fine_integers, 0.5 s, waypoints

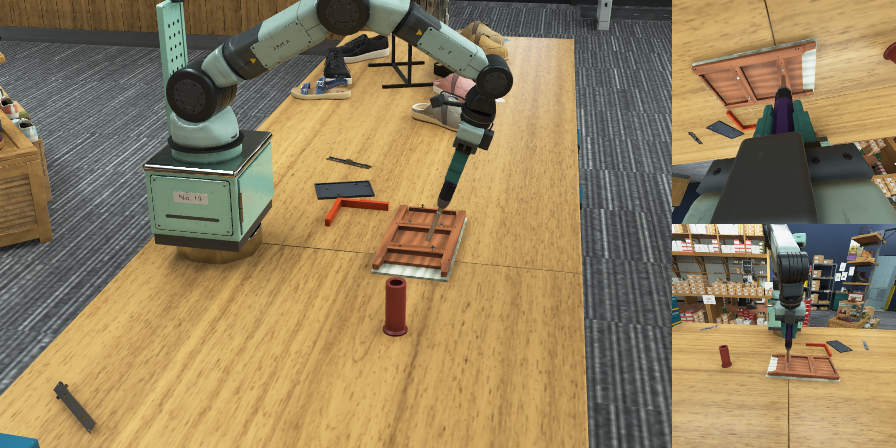R 527 23 210, -30 1 -95, -2 -100 0, 27. Camera 688 -1697 901, -21 88 -43, 97 23 -1
52701,2332,21045,-30983,282,4767,2715

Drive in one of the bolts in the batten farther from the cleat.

55316,2380,20881,-31028,254,4273,0
